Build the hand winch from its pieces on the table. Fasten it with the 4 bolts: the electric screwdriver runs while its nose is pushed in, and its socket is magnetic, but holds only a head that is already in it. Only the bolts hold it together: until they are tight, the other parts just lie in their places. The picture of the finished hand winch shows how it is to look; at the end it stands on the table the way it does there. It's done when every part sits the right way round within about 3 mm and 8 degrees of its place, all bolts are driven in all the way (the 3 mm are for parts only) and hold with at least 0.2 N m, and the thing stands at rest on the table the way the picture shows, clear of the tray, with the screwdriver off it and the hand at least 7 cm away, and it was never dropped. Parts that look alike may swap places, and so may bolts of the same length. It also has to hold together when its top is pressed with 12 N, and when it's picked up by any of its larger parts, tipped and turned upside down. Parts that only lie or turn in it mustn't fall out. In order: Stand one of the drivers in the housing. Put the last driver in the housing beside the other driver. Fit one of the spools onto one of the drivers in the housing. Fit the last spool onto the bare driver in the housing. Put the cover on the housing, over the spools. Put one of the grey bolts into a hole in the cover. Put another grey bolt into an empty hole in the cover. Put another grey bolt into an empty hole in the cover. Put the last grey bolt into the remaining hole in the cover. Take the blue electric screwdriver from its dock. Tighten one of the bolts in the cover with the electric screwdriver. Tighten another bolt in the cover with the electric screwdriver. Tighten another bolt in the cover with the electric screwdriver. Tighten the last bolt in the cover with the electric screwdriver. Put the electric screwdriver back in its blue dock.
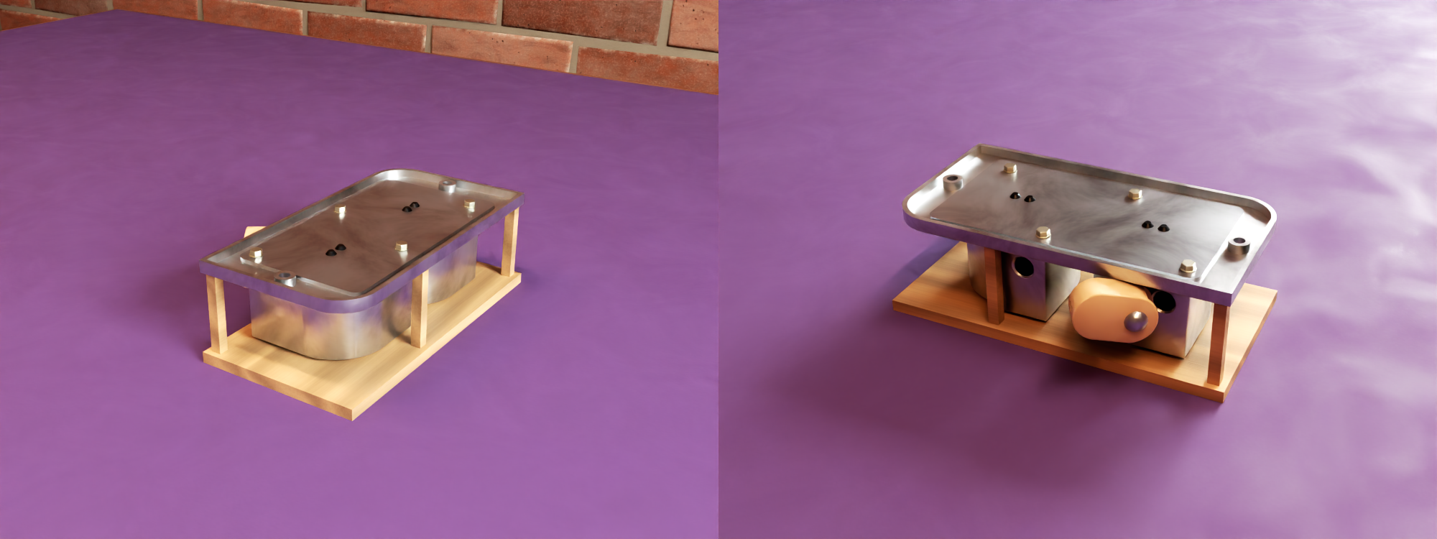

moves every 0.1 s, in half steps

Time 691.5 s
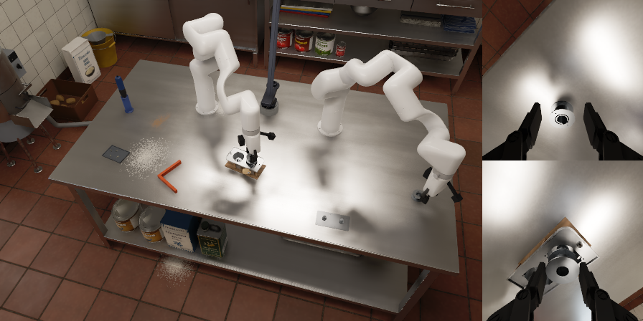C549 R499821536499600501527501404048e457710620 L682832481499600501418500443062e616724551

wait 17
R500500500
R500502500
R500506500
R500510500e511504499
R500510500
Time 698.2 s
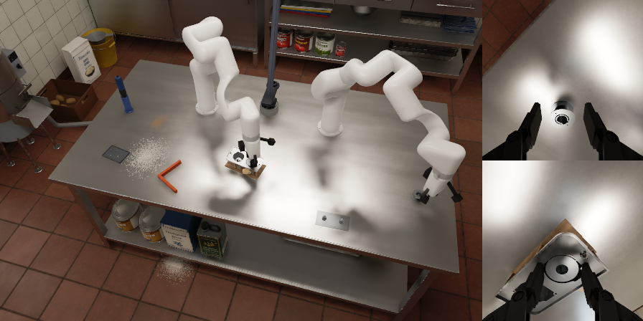C549 R499829536499600501526501403056e457712615 L682832481499600501418500443062e616724551

hold
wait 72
L499500503500500500496
L490502512
L482506523
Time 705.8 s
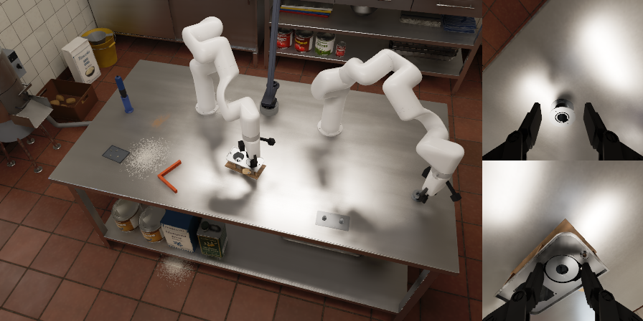C549 R499829536499600501526501403055e457712615 L680833483499600501418499443060e615723552

L482510527499500498506
L485514528
L486516525
L485520519
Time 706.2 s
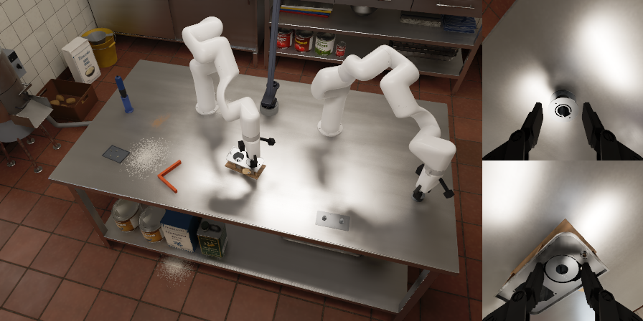C549 R499829536499600501526501403055e457712615 L677836488500600500418500443058e613720555

L489518510
L493516504
L498512501
L501510502
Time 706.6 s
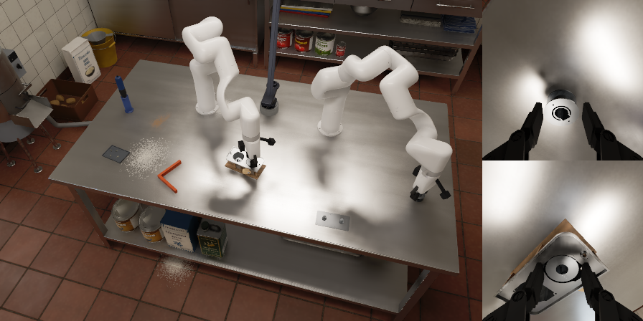C549 R499829536499600501526501403055e457712615 L676839489500600501418500443058e613721554

L503506501
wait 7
L500500500500500500472
hold
hold
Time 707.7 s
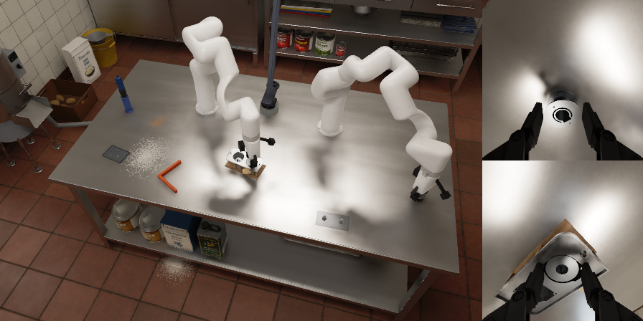C549 R499829536499600501526501403055e457712615 L676839489500600500418500443057e613721554

hold
hold
hold
hold
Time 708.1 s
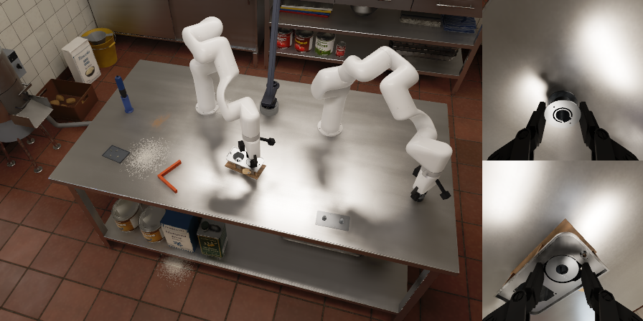C549 R499829536499600501526501403055e457712615 L676839489500600500418500443048e613721554

hold
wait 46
R500498500 L499498498
R500492500 L499492498
R499482498499502498500 L499484498
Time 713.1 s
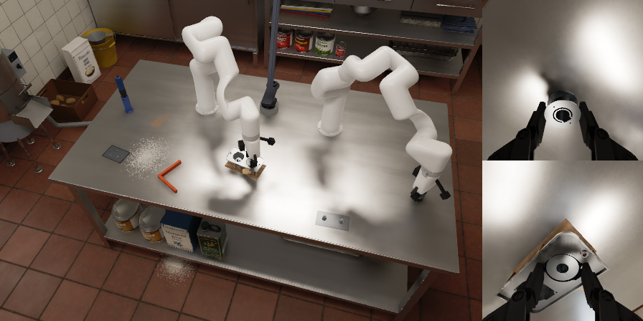C549 R499828536499600501526501403056e457712615 L676839489500600500418500443048e613721554

R499470498498504492500 L500472500
R500462500496508484500 L496466502
R499452498495514473500 L488458504500498500500
R498442496495518464505 L476454506501496502500
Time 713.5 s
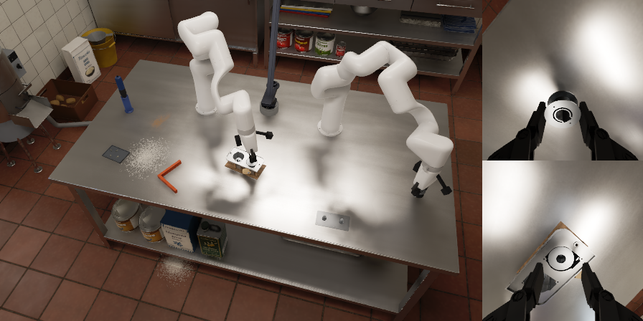C549 R499819536514599497518495402055e452709620 L674831490500600500419500442048e612718558

R495436494494522454500 L460452509501492502500
R496434497494526445500 L441454512502488504500
R493432495497528441500 L423456512503484505500
R493432495498528438500 L413460515504482507500
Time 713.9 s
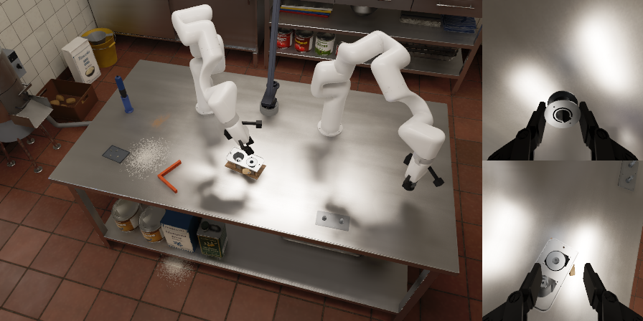C549 R498805535550586488495489401060e446705631 L661821492497600501425498434048e607711567

R490432494501526436500 L404464518505482509500
R489432492503524436500 L399466518505480511500
R487432488506520434500 L396468520506480512500
R485434488508518433500 L395470523507482514500
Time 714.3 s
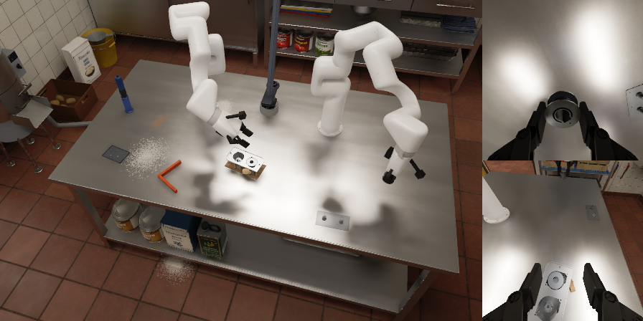C549 R495790533581555478475499403060e442704637 L639814497489599503436495424048e604706580

R483448489511514434500 L395470523508482516500
R486462489511510434500 L392472522509482518500
R491480487510508441500 L396474520510482520500
R497492486508506449500 L397474519513482520500
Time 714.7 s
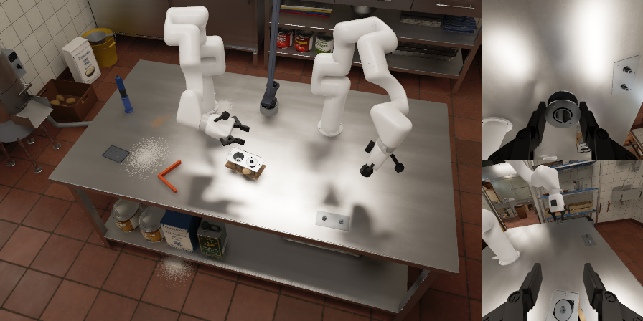C549 R493783530595517473471518406060e440705631 L616809502475597508448493415048e603704590

R510504488507504461500 L400472520515480524500
R514510488504502473500 L400472520515482524500
R521510494503500485500 L398472521515482526500
R521506496 L394474521517484529500
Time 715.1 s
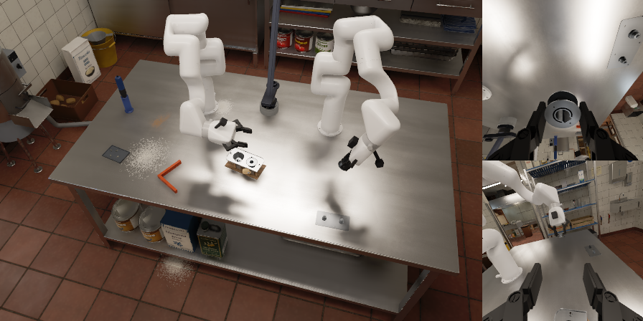C549 R496784528596501472473526407060e440708621 L594803506458590513461495408048e603704595

R516502496 L392472522518482531500
L391472524519484533500
L395472523521484532500
L396474522523484536500
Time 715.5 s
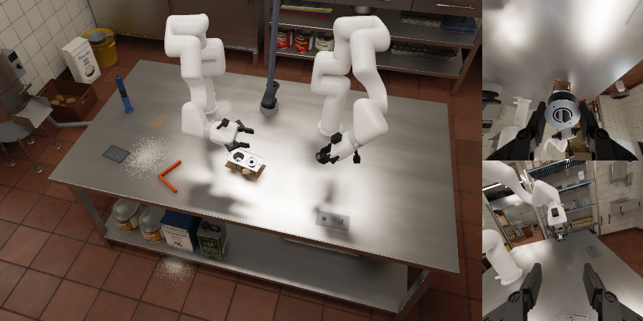C549 R498785528596501472473526407060e441708620 L570797512437575519473502404048e602703596

L396476520524486537500
L395476518526488538500
L389476521529488539500
L394480521528488542500
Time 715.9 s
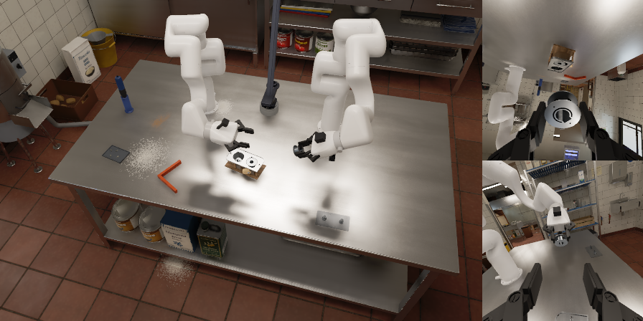C549 R498785528596501472473526407060e441708620 L547792517417550525480515403048e600704592

L396482520529490544500
L395484518532492544500
L404482515530492541500
L416484516526494538500
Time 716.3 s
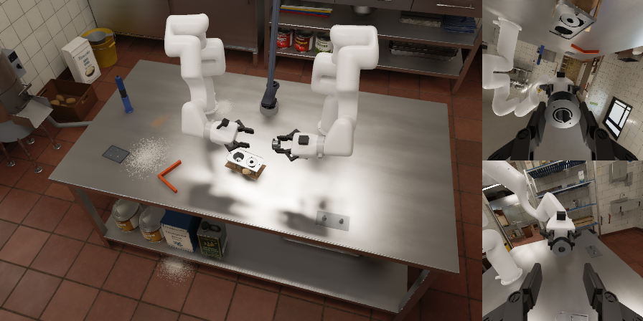C549 R498785528596501472473526407060e441708620 L525788521406517529477531407048e596705583

L432486512521496532500
L449492510517498525500
L471496504510498515500
L491500500504498507500
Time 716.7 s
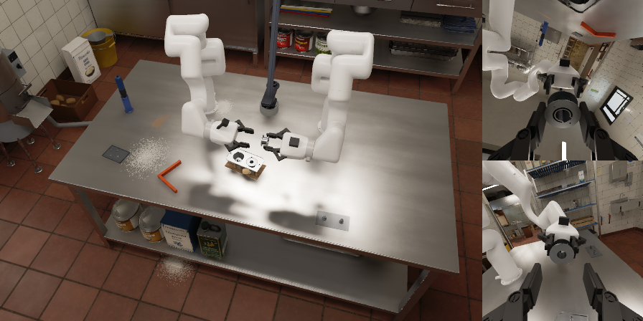C549 R498785528596501472473526407061e441708620 L515786523404500528473536411048e592707576

hold
hold
hold
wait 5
L500498500
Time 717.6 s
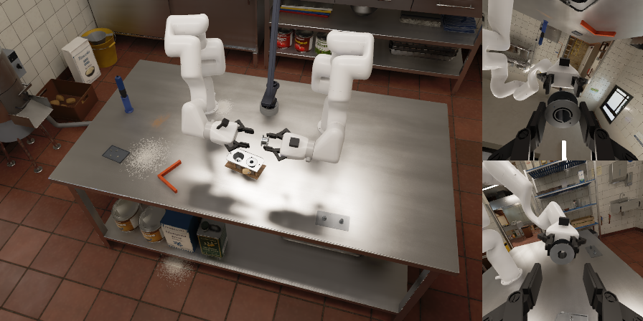C549 R498785528596501472473526407060e441708620 L516786523404499528474536411048e591708576

hold
hold
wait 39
R501500502499500498497
R506500499
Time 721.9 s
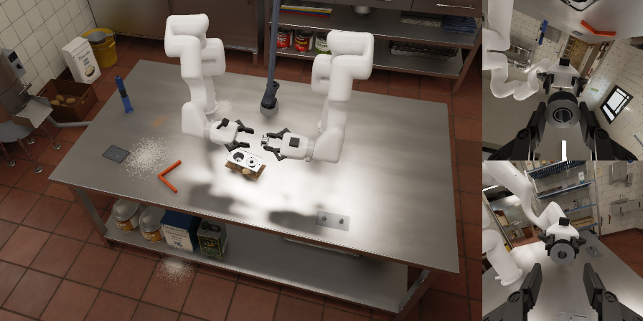C549 R498785528596500472473526407060e441708620 L516786523404499528474536411048e592708576

R514500497
R524498494498498501500
R528500493
R528500493
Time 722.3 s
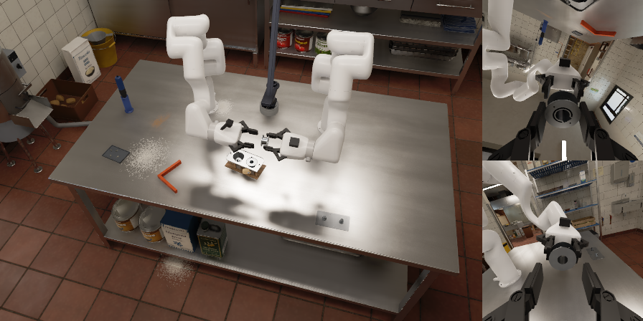C549 R503785527596501473474525407057e442709619 L516786523404499528474536411048e591708576

R530500493
R526500493
R520500494
R512500496
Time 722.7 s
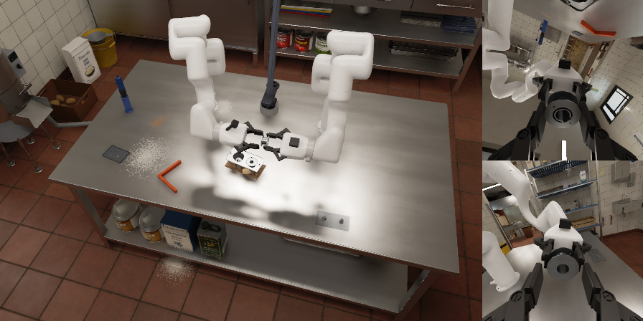C549 R508785525596501473474525407058e443709618 L516786523404499528474536411048e591708576

R510502497
hold
hold
hold
R500500500
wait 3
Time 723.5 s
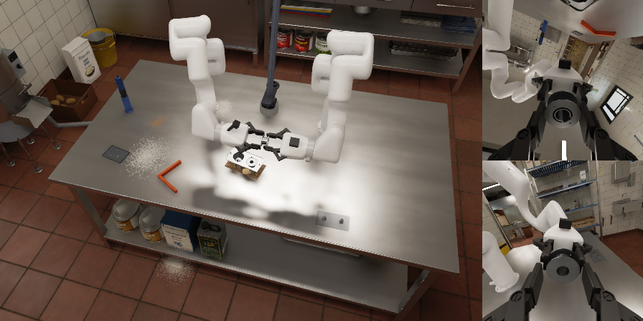C549 R509785525596501473473525407058e444709617 L516786523404499528474536411048e592708576

hold
hold
hold
hold
R502500499
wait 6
R500500500500500500473
hold
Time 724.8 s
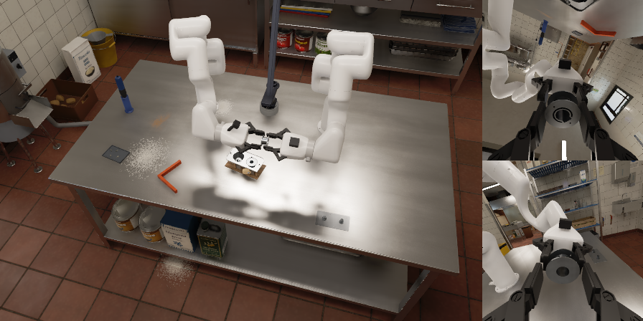C549 R509785525596501473473525407058e444709617 L516786523404499528474536411048e592708576

hold
hold
hold
hold
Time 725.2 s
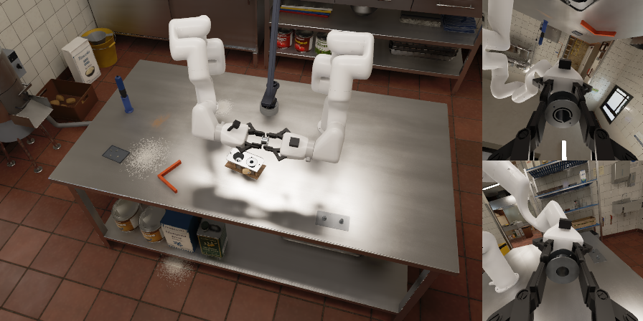C549 R509785525596501473473525407048e444709617 L516786523404499528474536411048e592708576

hold
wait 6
L500500500500500500514
hold
hold
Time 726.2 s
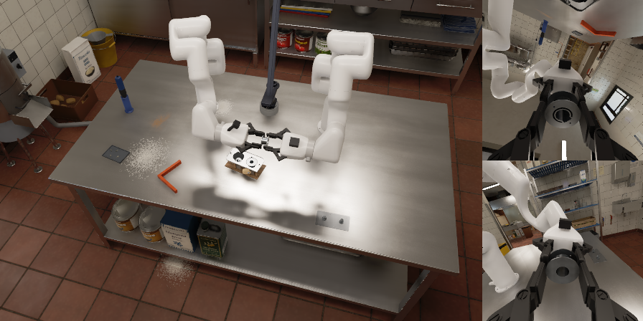C549 R509785525596501473473525407048e444709617 L516786523404499528474536411049e592708576

hold
hold
hold
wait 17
R494500501 L505500497
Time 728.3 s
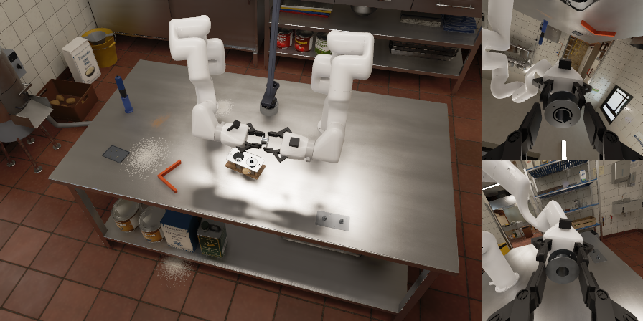C549 R509785525596501473473525407048e444709617 L516786523404499528474536411062e592708576

R487500505501500502500 L513500495
R479502506505500506500 L523500493
R473504509511500512500 L531500491499500498500
R469510514520502521500 L543502483496500493500
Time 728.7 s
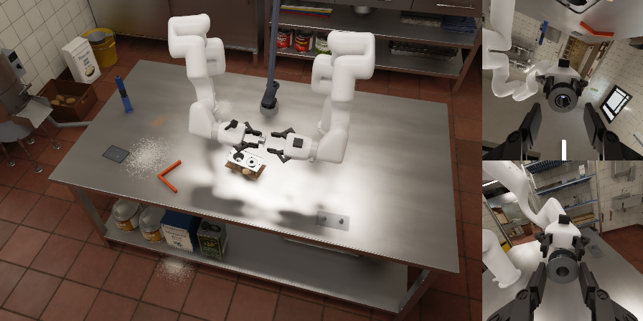C549 R505785526596506473472528408048e443708620 L520786522404500528474536411062e592708576

R465518520527504531500 L554504474493500486500
R467524524533506537500 L564508463485502476500
R466530526539508545500 L569514451481504467522
R471534526543510548500 L573522440478504457500
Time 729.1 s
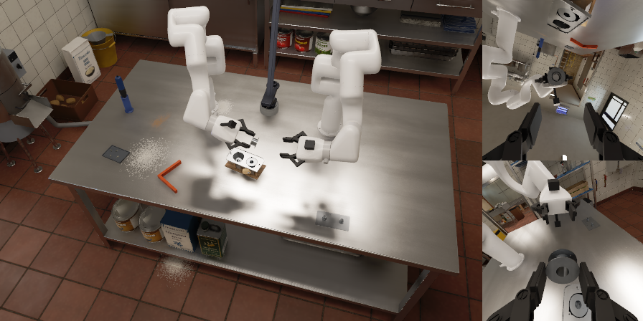C549 R497791531589537474459540418048e442705632 L534788514406518528479531407062e595707577

R474534524541514549500 L572528434474504450500
R474540524540516551500 L573532424469506444500
R476540523538518552500 L573540420470508441500
R479542524535520552500 L569548420472508440500
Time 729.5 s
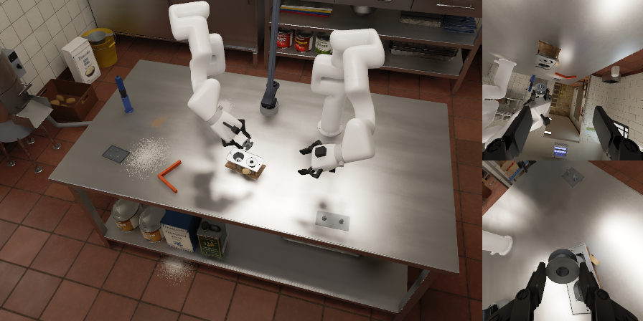C549 R492799536566573482435543437048e442704639 L550795498422557523485519403084e595707577

R481540523531524552500 L567550421473510442500
R481546525529526552500 L563554421472512440500e473512473
R481546523527526553500 L558558421473512439500
R481546519523524549500 L549560425477512442500
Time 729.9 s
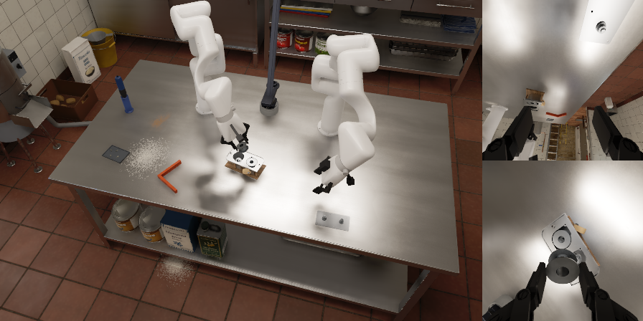C549 R487808541531595491412525460048e444704638 L565806481455588514482506402084e590710571

R483544515519520542500 L551560429478512444500
R488542515516516535500 L544560437481512449500
R493538513512512528500 L537558450484510456500
R496532506506508517500 L528552468488506468500
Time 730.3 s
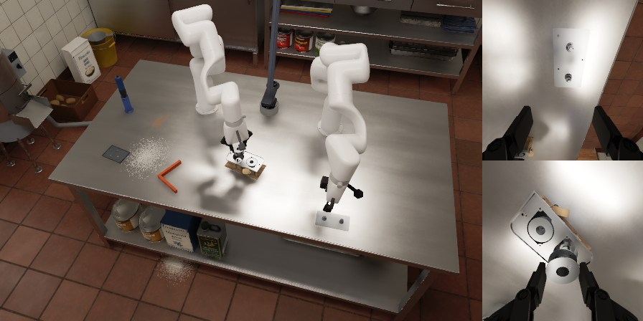C549 R484817544505600499404505473048e446705631 L575818467489599504476501403084e583715563

R496528505503504510500 L515542481492504480500
R498516501 L506528490494502488500
L502514499
hold
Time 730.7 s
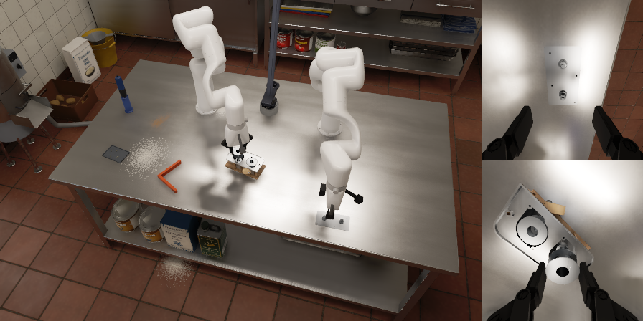C549 R484821545501600500403501475048e447706628 L577824464499600499474499403084e580717561

hold
L498500501
hold
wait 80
R500500500501500502500
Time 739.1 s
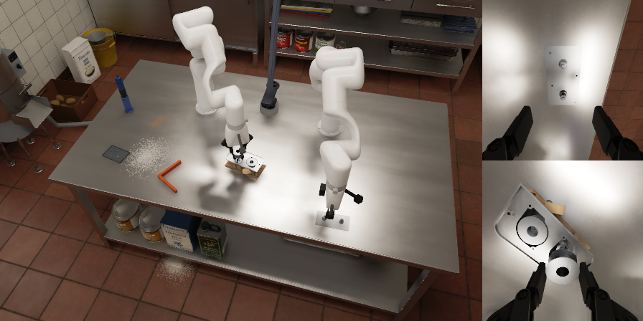C549 R484821545501600500403501475048e447706628 L577824465499600499474499403084e580717561

R502502499501502506500
R503504501502500513500
R504504503503500514500
R505504502502500517500
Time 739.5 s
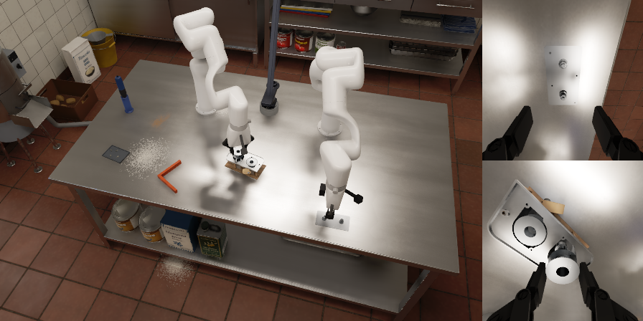C549 R484821545494600502403494475048e448707626 L577824465499600499474499403084e580717561

R506502499502500517500
R506504499501500515500
R502504499500500513500
R503506501500500509500
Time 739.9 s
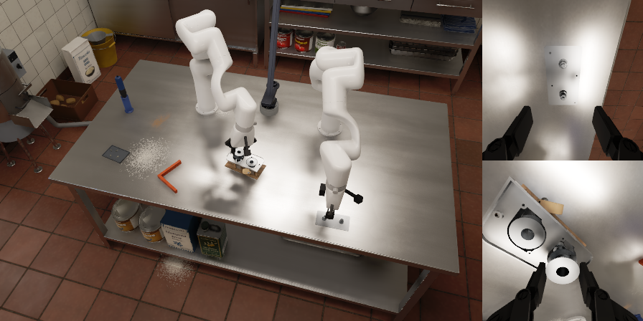C549 R485822545482598503405483475048e450708622 L577824465499600499474499403084e580717561

R500508500500500504500
R500510500
R503510501
R502508499
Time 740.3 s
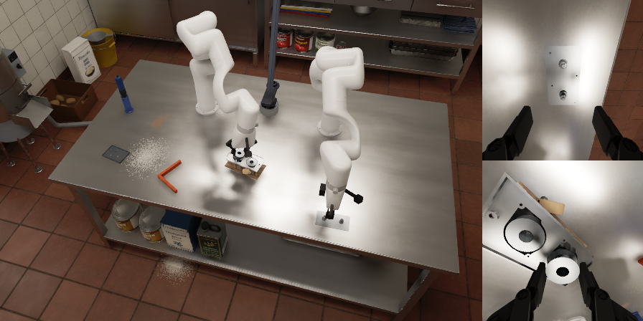C549 R486824545480598503405482475048e451709621 L577824465499600499474499403084e580717561

R502506499
R502502499501500497500
R502502499499500494500
R500502500499500489500
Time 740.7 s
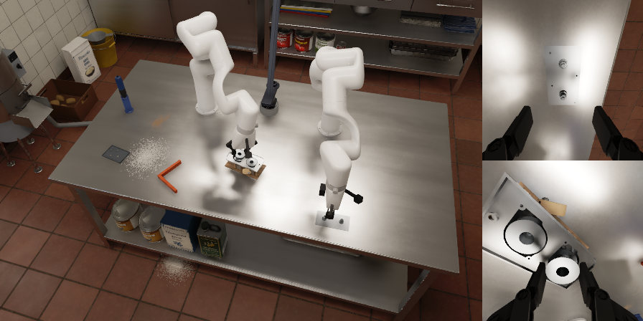C549 R486826545482598503405483475048e451709620 L577824465499600499474499403084e580717561

R501500502500500487500
R499500503499500485500
R498500501498500483500
R496500502498500483500
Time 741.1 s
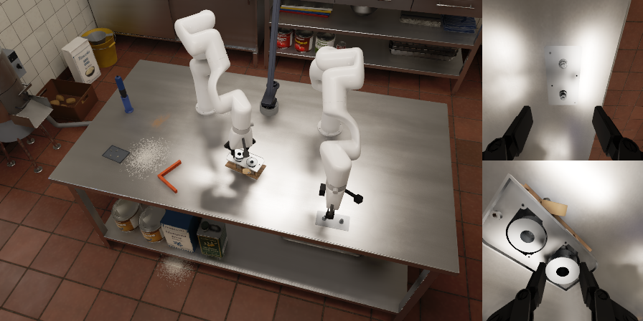C549 R485826545493600502403494476048e449708623 L577824465499600499474499403084e580717561

R496498500499500485500
R496498500499500489500
R496498500
R496500500
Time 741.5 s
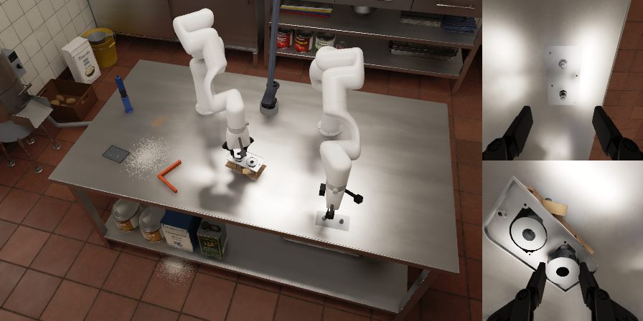C549 R485826545501600501403501475048e447707625 L577824465499600499474499403084e580717561

hold
hold
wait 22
R500500500
R502502499
